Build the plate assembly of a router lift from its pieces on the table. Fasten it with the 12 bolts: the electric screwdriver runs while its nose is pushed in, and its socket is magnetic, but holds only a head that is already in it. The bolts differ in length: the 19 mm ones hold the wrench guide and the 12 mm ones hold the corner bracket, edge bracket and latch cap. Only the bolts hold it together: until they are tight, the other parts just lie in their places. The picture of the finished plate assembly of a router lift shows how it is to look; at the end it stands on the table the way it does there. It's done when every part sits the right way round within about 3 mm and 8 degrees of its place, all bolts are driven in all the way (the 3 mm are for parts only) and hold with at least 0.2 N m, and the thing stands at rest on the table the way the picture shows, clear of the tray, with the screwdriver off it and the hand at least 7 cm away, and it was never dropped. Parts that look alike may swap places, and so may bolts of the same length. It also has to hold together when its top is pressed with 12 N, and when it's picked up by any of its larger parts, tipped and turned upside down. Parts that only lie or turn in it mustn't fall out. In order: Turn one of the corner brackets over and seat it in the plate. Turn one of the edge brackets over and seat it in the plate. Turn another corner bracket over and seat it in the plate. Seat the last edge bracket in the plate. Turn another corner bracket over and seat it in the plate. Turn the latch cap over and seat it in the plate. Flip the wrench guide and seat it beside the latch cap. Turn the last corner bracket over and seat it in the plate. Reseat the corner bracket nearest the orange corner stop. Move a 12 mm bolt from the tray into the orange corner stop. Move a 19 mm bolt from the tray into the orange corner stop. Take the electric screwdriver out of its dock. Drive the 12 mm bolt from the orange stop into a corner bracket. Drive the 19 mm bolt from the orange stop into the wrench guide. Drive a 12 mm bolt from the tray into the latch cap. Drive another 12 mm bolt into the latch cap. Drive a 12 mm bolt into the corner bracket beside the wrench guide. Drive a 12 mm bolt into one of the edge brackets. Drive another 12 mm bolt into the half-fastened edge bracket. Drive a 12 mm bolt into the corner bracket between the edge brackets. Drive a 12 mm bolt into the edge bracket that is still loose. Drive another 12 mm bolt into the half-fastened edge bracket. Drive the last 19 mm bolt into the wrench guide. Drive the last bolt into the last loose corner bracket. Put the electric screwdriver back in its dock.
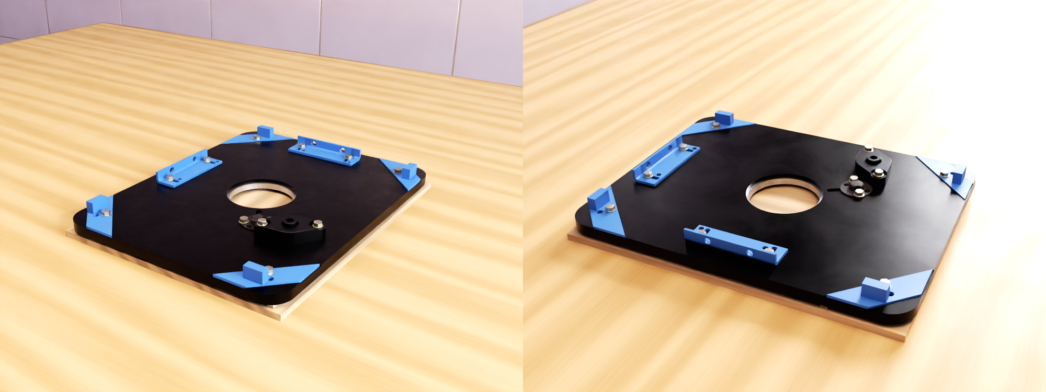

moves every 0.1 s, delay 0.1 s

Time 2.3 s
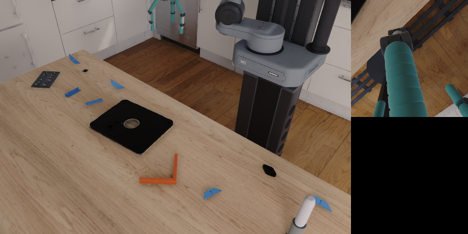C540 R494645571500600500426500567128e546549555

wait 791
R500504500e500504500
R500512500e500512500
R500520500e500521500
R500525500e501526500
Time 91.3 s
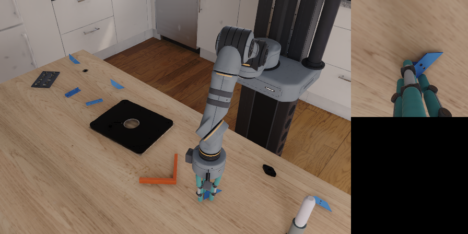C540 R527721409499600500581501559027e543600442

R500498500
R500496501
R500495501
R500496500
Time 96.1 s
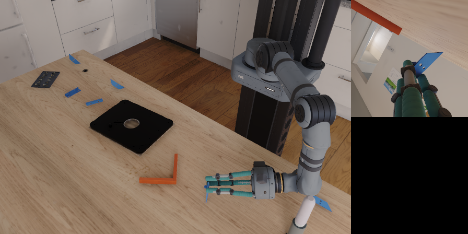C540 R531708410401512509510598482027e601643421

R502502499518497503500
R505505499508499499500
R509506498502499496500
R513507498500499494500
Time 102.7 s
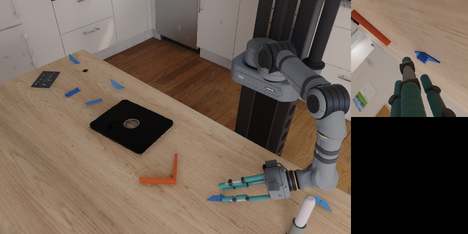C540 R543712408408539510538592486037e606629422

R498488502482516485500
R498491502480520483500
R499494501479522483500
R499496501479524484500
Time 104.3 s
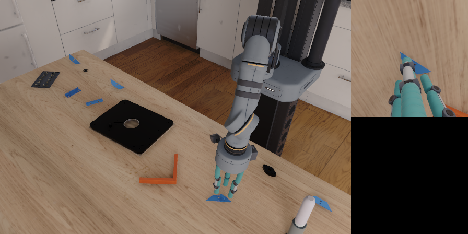C540 R543713408496600502470501405037e558592441

hold
R501501500500500499500
hold
hold
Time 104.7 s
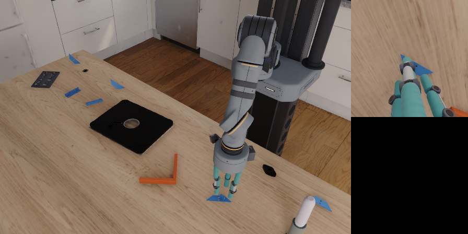C540 R543713408500600501466501406037e556592441

hold
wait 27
R500501500500500500486
R500504500
R500508499
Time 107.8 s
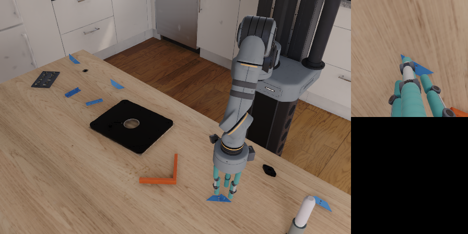C540 R543714408500600501466501406031e556593441

R499513499499500500500
R499515499
R499513500
R500511500
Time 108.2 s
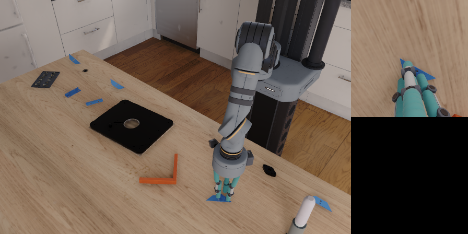C540 R543720408500600500466500406023e554597439

R500507499
R501504500
hold
hold
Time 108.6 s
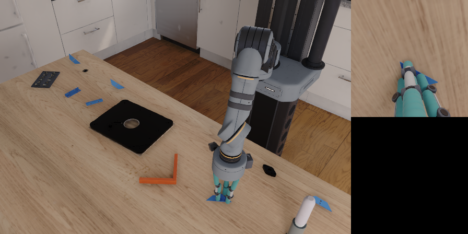C540 R543722408500600500466500406023e554598438

hold
R499500500500500500485
hold
hold
hold
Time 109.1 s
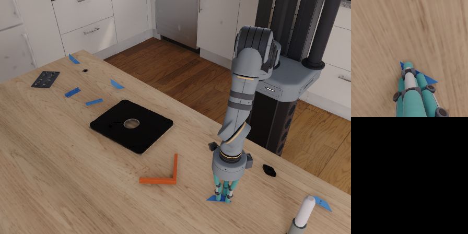C540 R543722408500600500466500406015e554598438

hold
hold
R500499499500500500497
R500496499
R500492500
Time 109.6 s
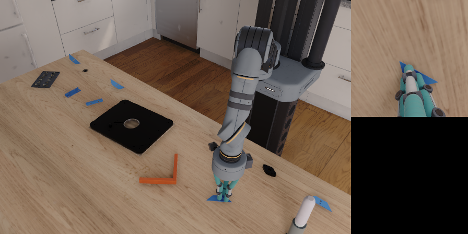C540 R542721408500600500466500406010e554598438

R501484501
R501478501
R501480501
R501487501
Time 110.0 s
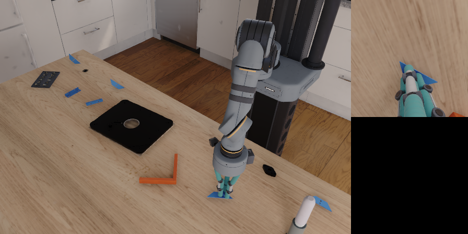C540 R543714408500600500466500406010e556592442

R500494500
hold
hold
R500500500
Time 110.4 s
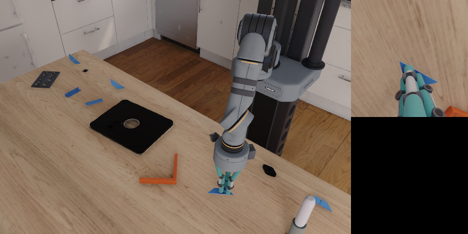C540 R543712408500600500466500406010e556591442

hold
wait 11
R496500503500504500500
R490500507500510500500
R481500513500518500500
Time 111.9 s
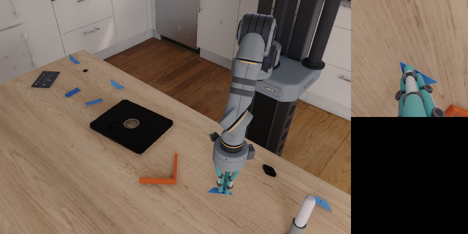C540 R541712409500600500460500408010e555591443

R474500518500526500500
R467499523500533500500e481498513
R462499526500538500500
R459499528500541500500
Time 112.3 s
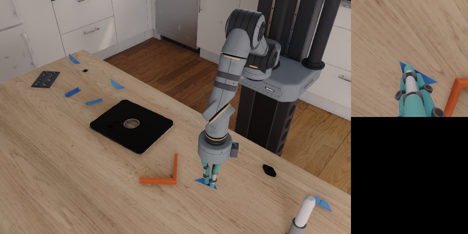C540 R528711419500600500423500437010e546590449

R458500528500542500500
R459500527500542500500
R460499527501542500500
R461499527501541500500
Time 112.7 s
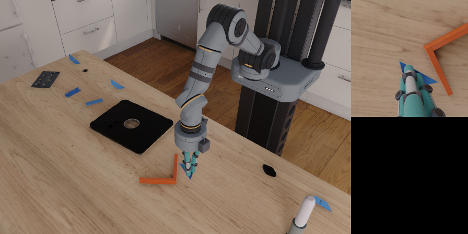C540 R512711429501600500401500487010e537590455

R459499527500541501500
R460500528500542501500
R460499529500542500500
R461500528500542500500
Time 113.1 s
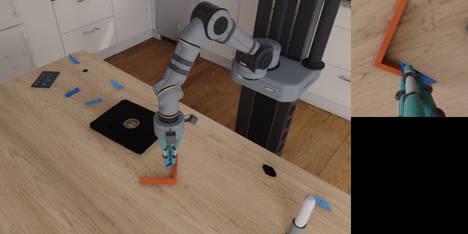C540 R493711443501600500416501555010e524592465

R460500527500542501500
R460500527501542501500
R461499527500541500500
R464500525500538501500
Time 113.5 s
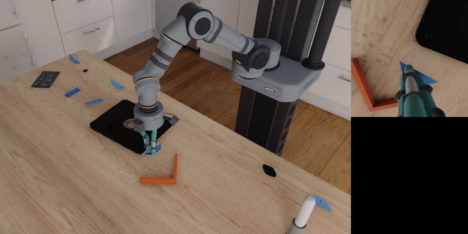C540 R476711455501600500465500594010e514596473

R467502523500533501500
R474504518500526501500
R482506512500519501500
R491506506500510501500
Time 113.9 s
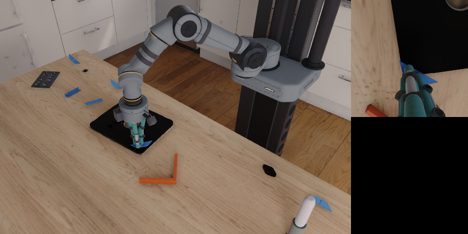C540 R464713463500600500505500600010e507601479

R496504502
R499502501500500500500
R499501500500500500500
hold
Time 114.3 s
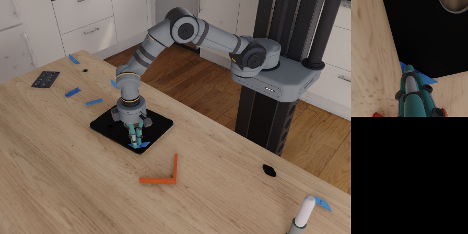C540 R463714464500600500508500600010e506602479

hold
hold
hold
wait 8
R501500500499500500500
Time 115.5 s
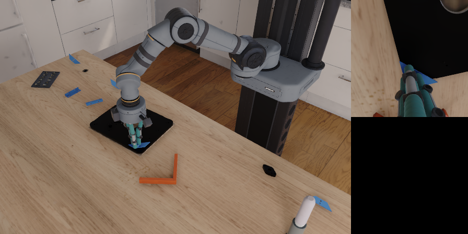C540 R463714464500600500508500600010e506602479

R501502500496500499500
R500504500493501499500
R499504502492501499500
R499503501494500499500
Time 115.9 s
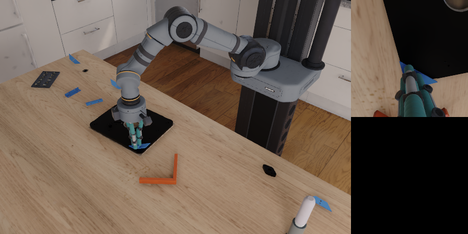C540 R464715464501600493508507599010e506602481

R500503500
R500503499
R500502500
R499501500
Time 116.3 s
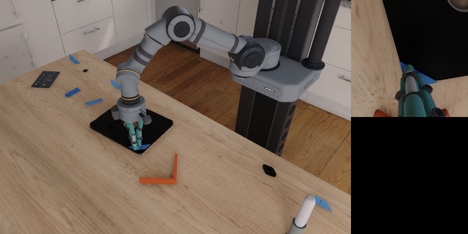C540 R463716464501599489508511599010e504603483

R499501501
R500502500
hold
R501501500
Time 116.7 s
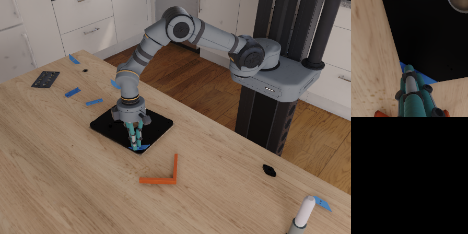C540 R463717464501599489508510599010e504603483

R500501500
R500502500
R500500500
hold
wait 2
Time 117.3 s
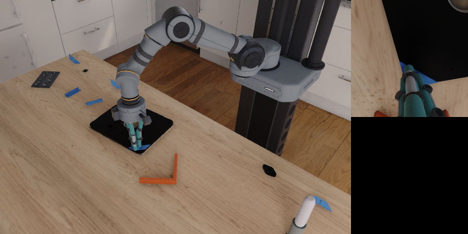C540 R463717464501599489508510599010e504603483

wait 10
R499501501
R499501502
R499502503
R500502502501501500500
R500502502503501500500
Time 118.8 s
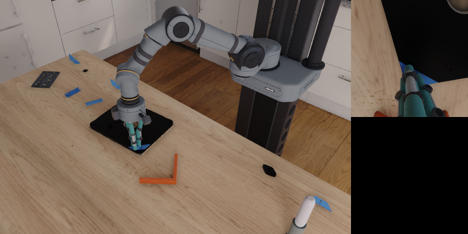C540 R463717465501599490509510599010e504603484

R500502501504500501500
R500502501506500501500
R500502501507500501500
R500501501506500501500
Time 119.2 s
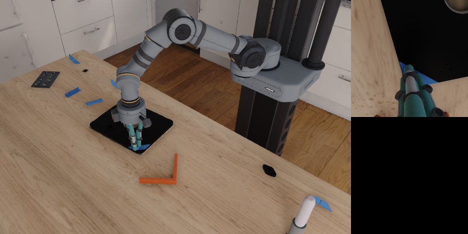C540 R463717464500600498509502600010e505604480

R500501501504500501500
R500501501
R500501500
hold
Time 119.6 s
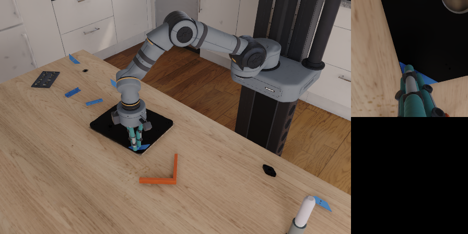C540 R463717464499600501509499600010e505605478

R500501500499500500500
hold
R500501500499500500500
hold
hold
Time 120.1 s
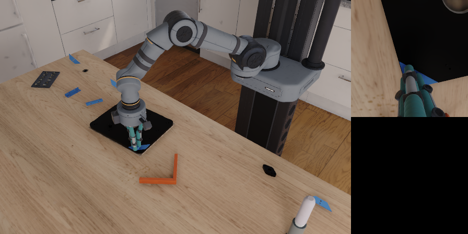C540 R463717464499600500509500600010e505604479

hold
hold
Re496498501
R500502500500500500514
hold
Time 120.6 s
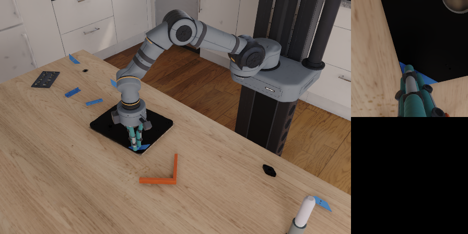C540 R463717464499600500509500600010e505604479

hold
hold
hold
hold
hold
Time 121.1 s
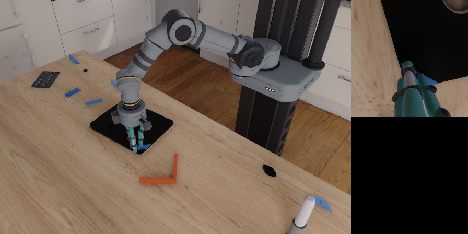C540 R463718464499600500509500600024e504604479

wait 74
R500499500
R500497500
R500494500
R500491500
R499489502500504500500
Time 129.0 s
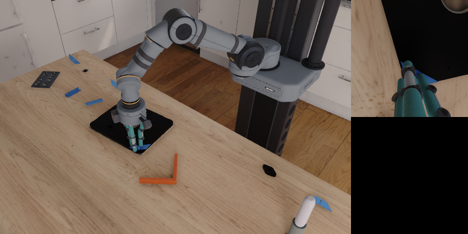C540 R463715464499600500509500600024e505602479

R497488506500510500500
R496490511500518499540
R494494516500526499540
R493497520500534500540
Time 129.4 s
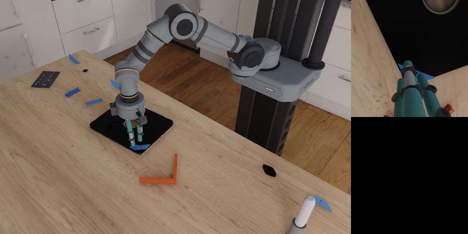C540 R462711469500600500534500594033e505600482

R492499523500539500540
R492499525500541500540
R491500526500542500540
R491500525500542500540
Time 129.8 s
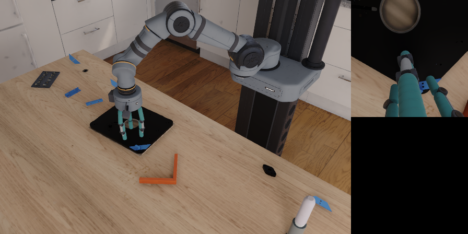C540 R458711479500600500582501558069e504601488

R491500524500541500539
R491500525501542500500
R490500526501542500500
R490499527500542500500
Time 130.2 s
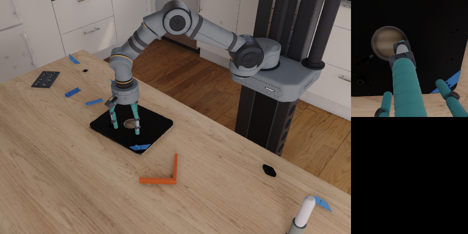C540 R455711488500600500600500507100e502602493

R490499527500542500500
R491499526500541500500
R490500525501541500500
R490500523500539500500
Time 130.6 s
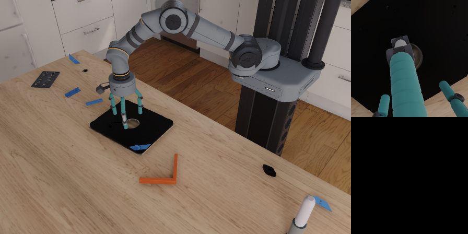C540 R450710501500600500580500441108e500604501

R492500521500534500500
R494500517500527500500
R496500512501518500500
R498500507501511500500
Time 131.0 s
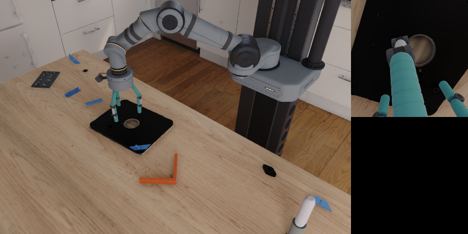C540 R448710508500600500551500414108e498606505

hold
hold
hold
hold
hold
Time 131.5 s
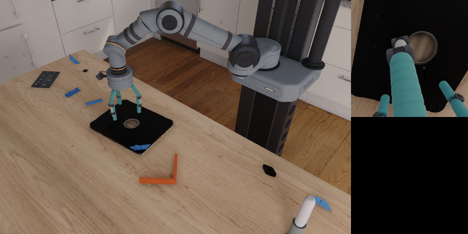C540 R447710509500600501546501411108e498607506

B500498500
B500491500
B500479500
B500466500
B500454500
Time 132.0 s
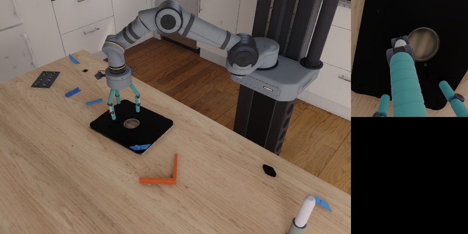C540 R445710511500600501546501411108e495607508

R498501502 B500445500
B500439500
B500437500
B500437500
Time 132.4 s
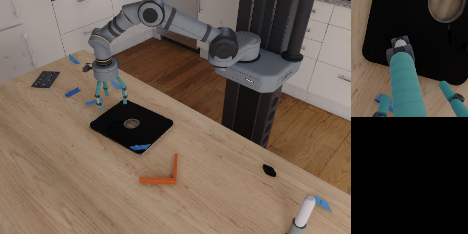C540 R425710529500600501546501411108e473607528

B500440500
B500446500
B500455500
B500467500
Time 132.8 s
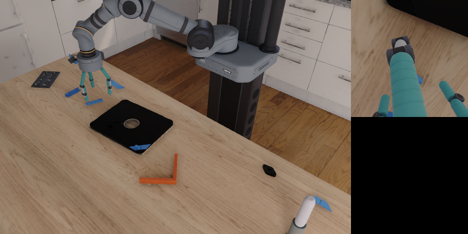C540 R408710545500600501546500411108e459607541

B500480500
hold
hold
hold
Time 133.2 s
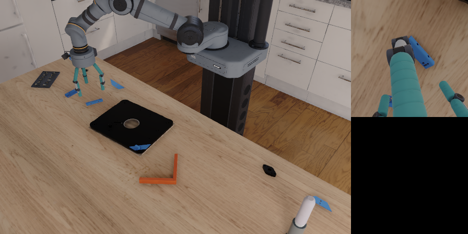C540 R401710551500600500546500411108e452607548

hold
hold
hold
hold
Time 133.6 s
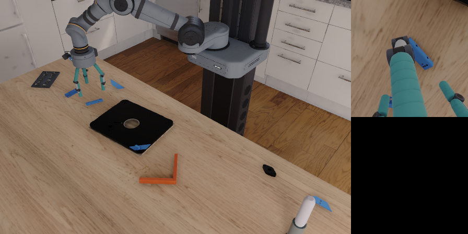C540 R402710551500600501546501411108e452607548

hold
hold
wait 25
R500503500
R500508500
